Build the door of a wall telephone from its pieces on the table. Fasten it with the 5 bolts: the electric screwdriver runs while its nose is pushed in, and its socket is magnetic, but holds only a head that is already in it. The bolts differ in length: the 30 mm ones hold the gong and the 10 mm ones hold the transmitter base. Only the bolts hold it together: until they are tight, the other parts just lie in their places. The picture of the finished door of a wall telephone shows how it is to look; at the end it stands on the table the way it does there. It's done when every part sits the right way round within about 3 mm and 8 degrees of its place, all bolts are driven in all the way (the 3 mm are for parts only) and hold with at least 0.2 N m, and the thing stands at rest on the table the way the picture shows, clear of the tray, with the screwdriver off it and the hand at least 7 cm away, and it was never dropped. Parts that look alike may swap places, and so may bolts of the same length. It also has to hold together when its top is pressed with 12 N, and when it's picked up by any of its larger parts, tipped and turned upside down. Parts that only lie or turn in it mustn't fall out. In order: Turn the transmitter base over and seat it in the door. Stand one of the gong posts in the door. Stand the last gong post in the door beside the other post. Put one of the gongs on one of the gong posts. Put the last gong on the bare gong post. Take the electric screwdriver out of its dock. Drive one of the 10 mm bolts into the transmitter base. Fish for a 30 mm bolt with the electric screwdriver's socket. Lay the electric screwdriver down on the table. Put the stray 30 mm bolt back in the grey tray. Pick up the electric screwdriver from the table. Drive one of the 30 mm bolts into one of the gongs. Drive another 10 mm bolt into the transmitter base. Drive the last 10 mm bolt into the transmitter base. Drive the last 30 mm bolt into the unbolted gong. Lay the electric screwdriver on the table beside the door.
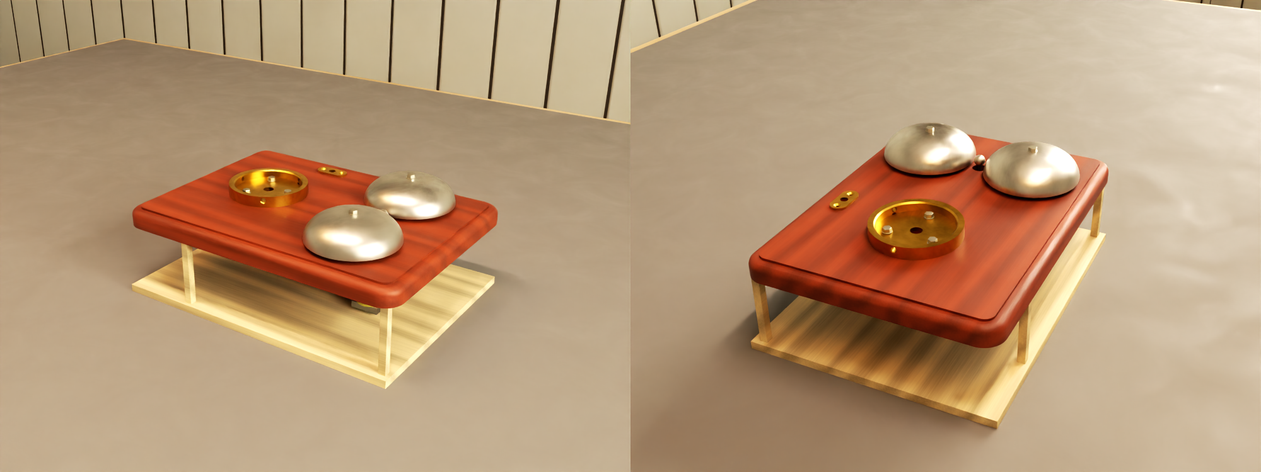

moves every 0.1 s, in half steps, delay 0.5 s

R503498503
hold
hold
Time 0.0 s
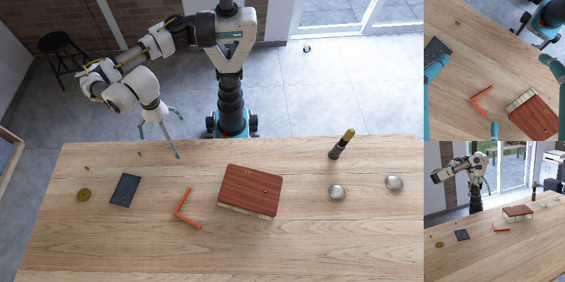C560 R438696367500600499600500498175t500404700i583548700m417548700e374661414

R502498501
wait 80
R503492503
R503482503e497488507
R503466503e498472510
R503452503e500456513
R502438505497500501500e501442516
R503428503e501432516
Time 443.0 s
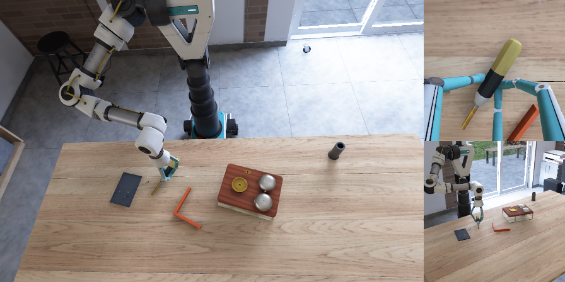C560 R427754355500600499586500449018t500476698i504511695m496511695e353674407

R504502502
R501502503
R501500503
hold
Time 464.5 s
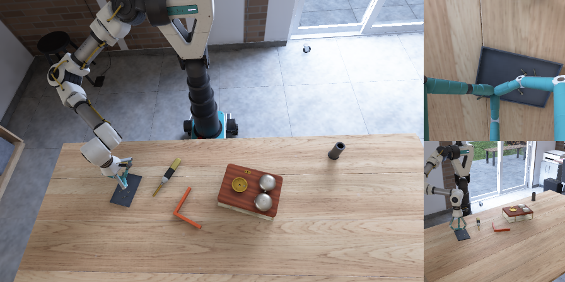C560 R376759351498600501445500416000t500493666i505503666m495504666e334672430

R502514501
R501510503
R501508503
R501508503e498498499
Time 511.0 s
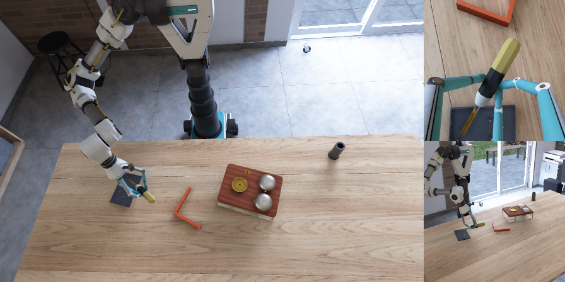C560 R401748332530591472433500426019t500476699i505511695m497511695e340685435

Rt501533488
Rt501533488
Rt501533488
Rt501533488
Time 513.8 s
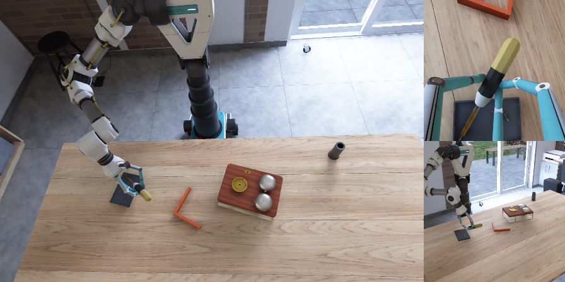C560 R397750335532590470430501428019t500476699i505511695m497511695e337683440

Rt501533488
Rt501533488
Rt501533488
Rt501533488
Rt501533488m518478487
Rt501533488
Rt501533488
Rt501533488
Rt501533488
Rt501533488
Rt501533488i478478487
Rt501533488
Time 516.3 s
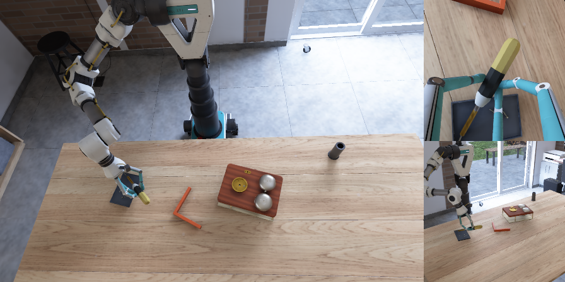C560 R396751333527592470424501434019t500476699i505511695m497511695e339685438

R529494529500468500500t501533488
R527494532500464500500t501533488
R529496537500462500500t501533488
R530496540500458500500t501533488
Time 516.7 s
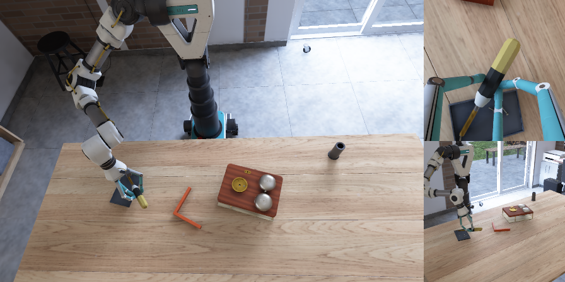C560 R395752332522593472420500440019t500476699i504511695m497511695e341686436

R527496541500458500500t501533488
R520496533500466500500t501533488m517478488
Rt501533488
Rt501533488
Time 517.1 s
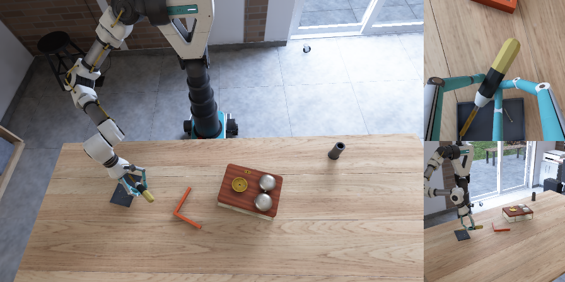C560 R399752336526594476431500428019t500476699i504511695m497511695e340685436

Rt501533488
Rt501533488
Rt501533488
Rt501533488
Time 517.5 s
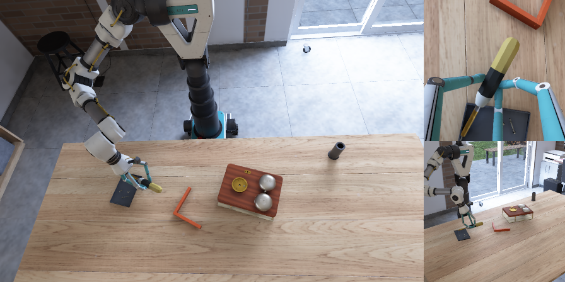C560 R403752342530594482449500414019t500476699i505511695m497511695e339684436

Rt501533488
Rt501533488e516528509
Rt501533488
Rt501533488
Rt501533488
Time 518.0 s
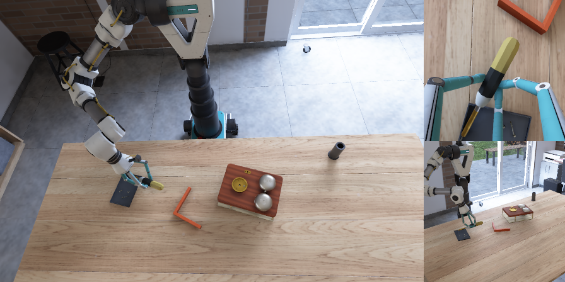C560 R404752343531593483452500412019t500476699i505511695m497511695e338683436

Rt501533488
Rt501533488
Rt501533488
Rt501533488
Rt501533488m516478489
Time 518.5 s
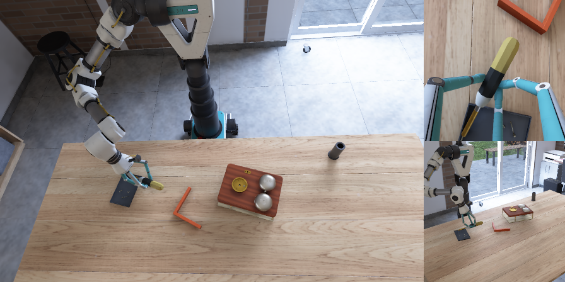C560 R404752343531593483452500412019t500476699i505511695m497511695e340687437

Rt501533488
Rt501533488
Rt501533488
Rt501533488
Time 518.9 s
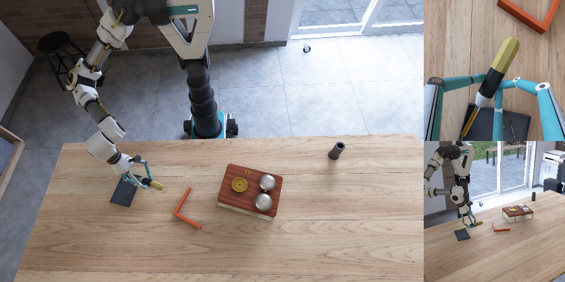C560 R404752343531593483452500412019t500476699i505511695m497511695e340687438

Rt501533488
Rt501533488
Rt501533488
Rt501534488
Rt501534488
Rt501533488
Rt501533488
Rt501533488
Rt501534488
Rt501534488
Rt501533488m515478489
Rt501533488
Rt501534488
R499496502505500498500t501534488i477478486
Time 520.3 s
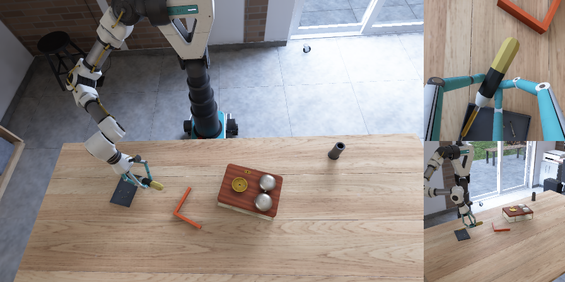C560 R404752343531593483452500412019t500476699i505511695m497511695e340687438

R500498500511498494500t501534488
R499498497517496492500t501533488i478478486
R498498495519496491500t501534488
R497498497519494491500t501534488
R499496497519494491500t501534488i477478486
R499498497519494491500t501534487i478478486
R499498497519496491500t501534487
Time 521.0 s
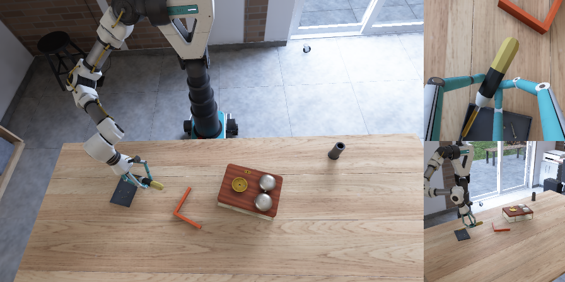C560 R404752343533593487453504412019t500476699i505511695m497511695e341687437

R499498497519496491500t502534487
R499498497519496491500t502533488
R499498497519494491500t502533487
R499500497519494491500t502534487
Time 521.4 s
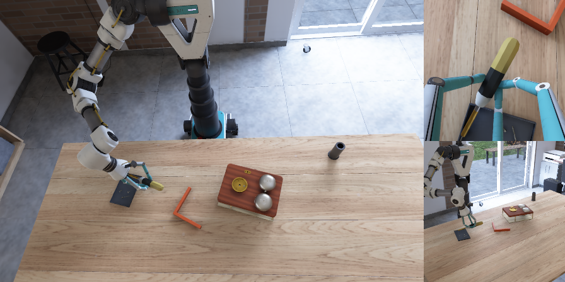C560 R404752343538592498456516411019t500476699i505511695m497511695e343687431

R499498497519494491500t502534488
R501498498519494491500t502533488
R499498497519494491500t502533488
R501500498519494491500t502533487
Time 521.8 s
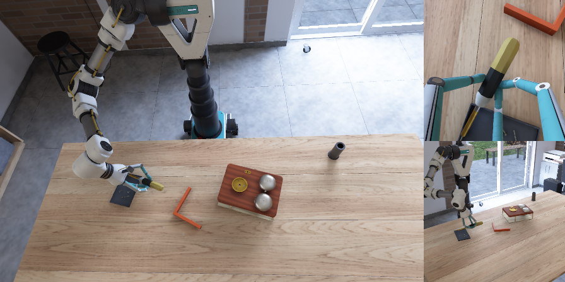C560 R404753343543590509460527413019t500476699i505511695m497511695e347686426

R499500497519496491500t502534487
R501500498519496491500t502534488
R499498497519496491500t502533488i479478487
R500500500519494491500t502533488
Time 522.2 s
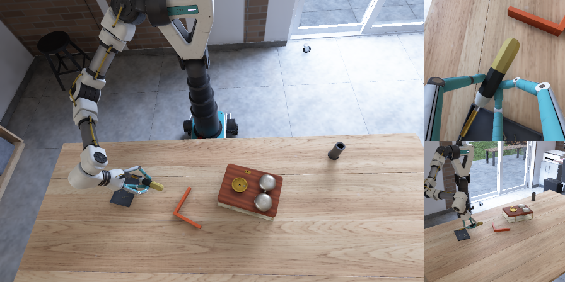C560 R404753343547586520465539415019t500476699i504511695m497511695e351686419

R500500500519494491500t502533488
R501500498519494491500t502533487i478478486
R500496500511496496500t502533488
R500494504497500503500t502533488i478478487
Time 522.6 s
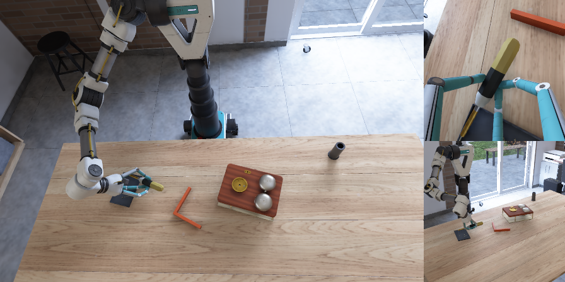C560 R404753343551580531469550419019t500476699i504511695m497511695e356685413

R501492507486504507500t502533488i479478487m515478489
R502490510481506509500t502533488
R501490507480506511500t502533487i478478486
R502492505480506511500t502533487
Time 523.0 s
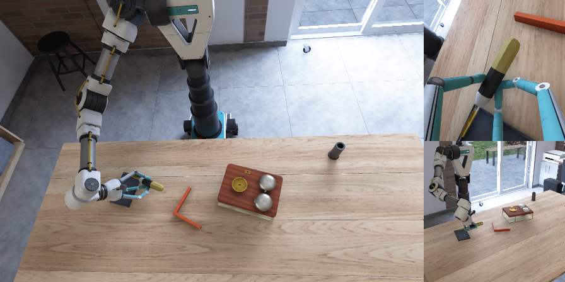C560 R404753343554574541475560424019t500476699i504511695m497511695e363682405

R502492505480506511500t502533488
R503490508481506509500t502533488i479478487
R503490508478506510500t502533488
R503492508479506508500t502533488
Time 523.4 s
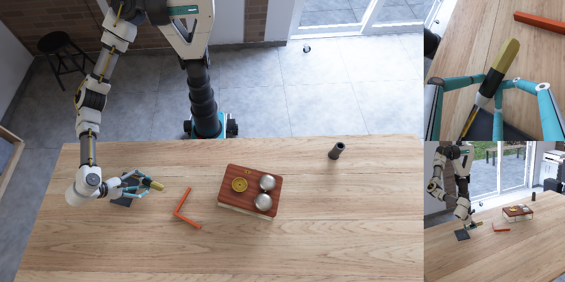C560 R404753343552578535472555421019t500476699i504511695m497511695e361683408

R504492506478508510500t502533488i478477486
R503492508481508509500t502533488
R503492508480506511500t502533488i479478487
R503492508480506511500t502533488
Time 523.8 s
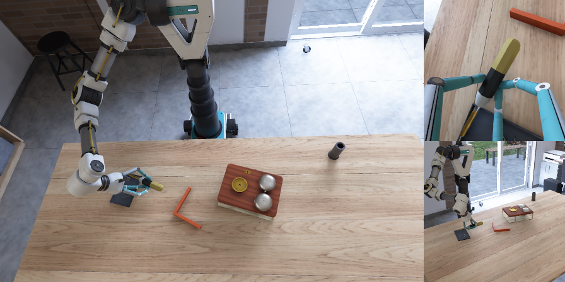C560 R404753343548584525466544417019t500477698i504511695m497511695e355685415

R503492508479506508500t502533488
R503492508479506508500t502533488i478477486
R503492508479506508500t502533488
R503494508480506511500t502533488
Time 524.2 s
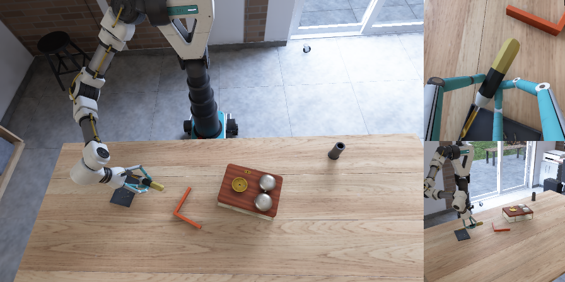C560 R404753343544589513461532413019t500477698i504511695m497511695e349686422

R504494506480506511500t502533488i479478487
R505494509481506509500t502533488
R503494508481506509500t502533488
R503494508481506509500t502533488i479477486
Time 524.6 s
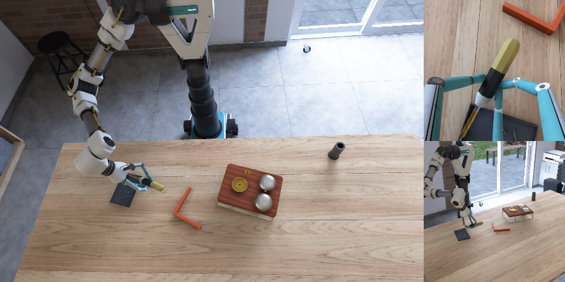C560 R404752343539592501457519412019t500477698i504511695m497511695e345687428

R503494508478506510500t502533488i478477486
R505494509478506510500t502533488
R504494511478506510500t502533488i479478487
R503494508481506509500t502533488
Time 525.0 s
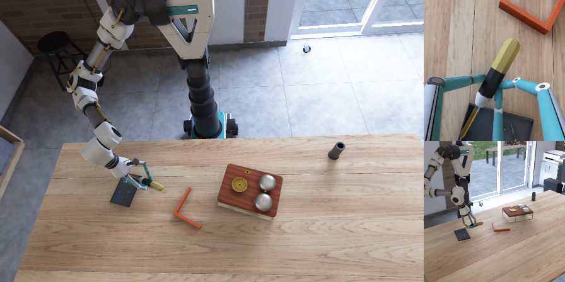C560 R404752343534593489454507412019t500477698i504511695m497511695e342687434

R503496508481506509500t502533488i478477486
R503496508481506509500t502533488
R505496509480506511500t502533488
R505496509478506510500t502533488i479477487
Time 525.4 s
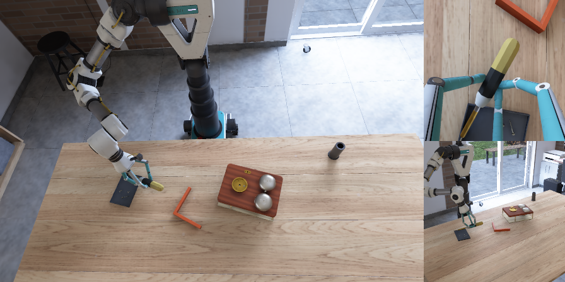C560 R404752343528593477451494413019t500477698i504511695m497511695e340688439

R503496508478506510500t502533488
R503496508479506508500t502533488
R503496508481506509500t502533488i481478488
R505498509481506509500t502533488m515479490
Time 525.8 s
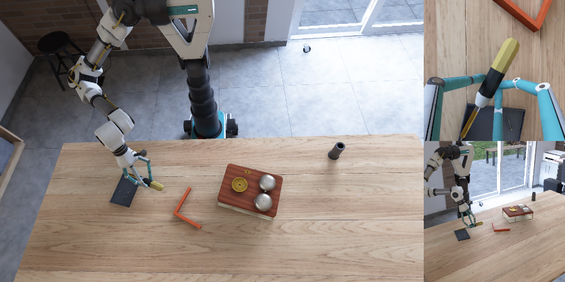C560 R404752343523592468449483416019t500476698i504511695m497511695e339689444

R504498506483504508500t502533488i480478487
R504498506t502533488
Rt502533488
Rt502533488
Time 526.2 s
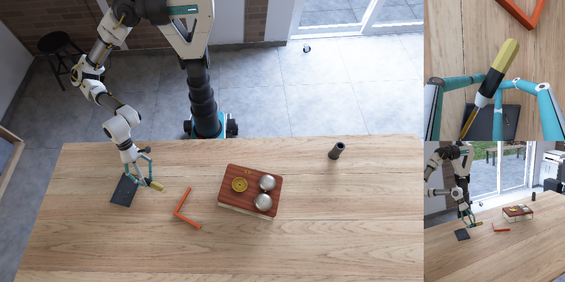C560 R404752343516588455447469421019t500476699i504511695m496511695e339691450

Rt502533488
Rt502533488
Rt502533488
Rt502533488i480477487
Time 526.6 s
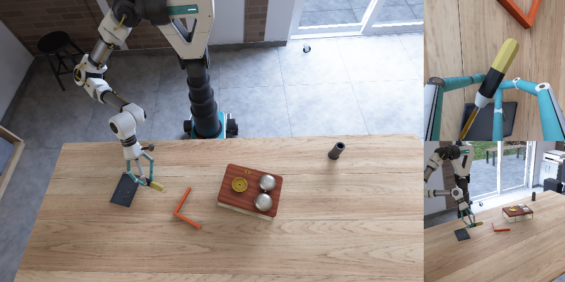C560 R404752344512585448447461425019t500476699i504511695m497511695e340694454

Rt502533488
Rt502533488
Rt502533488
R502494501t501533488
R502492501t501533488
R504488502t501533488
R504484502501500498500t501533488
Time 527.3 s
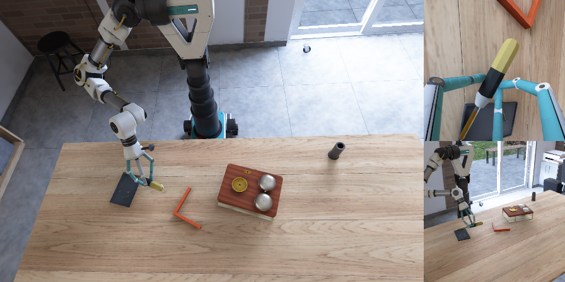C560 R404752344512584448447461425019t500476699i504511695m497511695e341694454

R503480499504498495500t501533488
R500476496507498490500t501533488
R497472492512496483500t501533488i480477487
R494470489514494478500t501533488
R491468485515492476500t501533488
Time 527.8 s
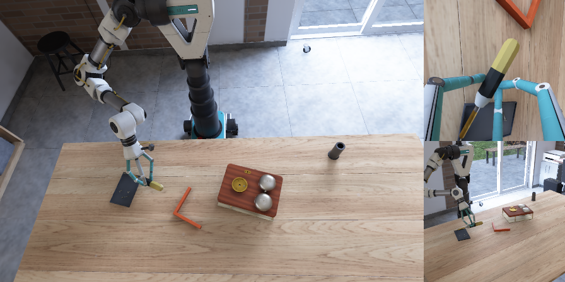C560 R404751344512584448447461425019t500476699i504511695m496511695e340694454

R493470486515492476500t501533488
R492474488513494477500t501533488i481477487
R497478492510494483500t501533488
R498482495506496487500t501533488
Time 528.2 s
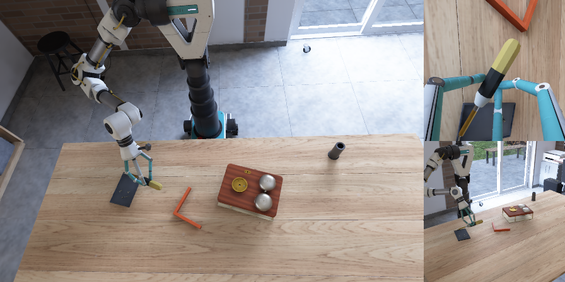C560 R404749343516585451446466423018t500476699i504511695m496511695e339692452

Rt501533488
Rt501533488
Rt501533488i482477488
Rt501533488m516480490
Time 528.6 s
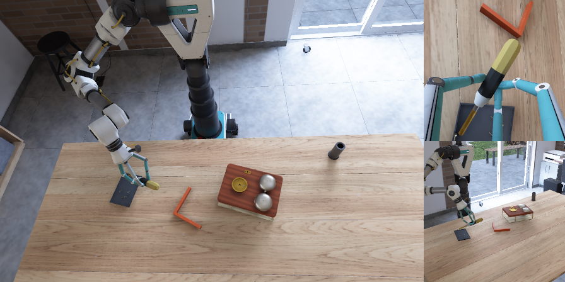C560 R404744341531586459446481418019t500476699i503511695m496511695e335686449

Rt501533488
Rt501533488
Rt501533488
Rt501533488
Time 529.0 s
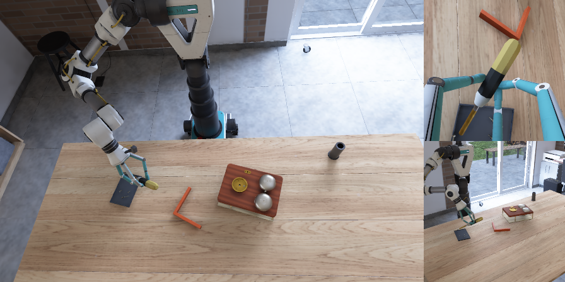C560 R404743340535585462446485417019t500476699i503511695m496511695e334684448

Rt501533488
Rt501533488
Rt501533488
Rt501533488i482476488
Rt501533488
Rt501533488
Rt501533488m517480490
Rt501533488
Rt501533488
Rt501533488m517480489
Rt501533488
Rt501533488
Rt501533488
Rt501533488
Rt501533488
Rt501533488
Rt501533488
Rt501533488
Rt501533488m517481489
Rt501533488
Rt501533488
Rt501533488
Rt501533488
Rt501533488
Rt501533488
Rt501533488
Rt501533488i483475487
Rt501533488
Rt501533488
Rt501533488
Rt501533488
Rt501533488
